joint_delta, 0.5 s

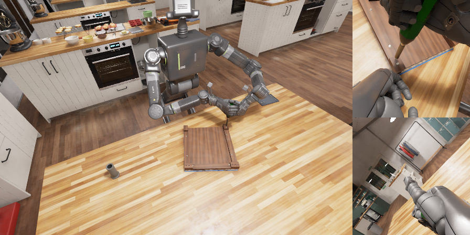R joints 43 18 -73 109 146 50 -17, 476 129 224, 38 93 -1, 93 -38 -1, 0, tips 65 95 80, 22 45 74, 5 44 74, -12 42 74, -29 47 76. L joints 48 44 -52 93 98 -85 19, 365 147 91, -78 -26 -57, -59 62 52, 5, tips 18 -32 106, 18 -62 107, 6 -43 74, -10 -40 66, -22 -39 59. Torso joints 284. Base. Camera 1013 -469 850, -68 25 -69, 41 91 -7

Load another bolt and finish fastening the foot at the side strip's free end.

R488500498487482488511500t498500500i500500497m500501497r500501498l500500499 L500500500500500500500499t500500500i500500500m500500500r500500499l500500500 B500500500
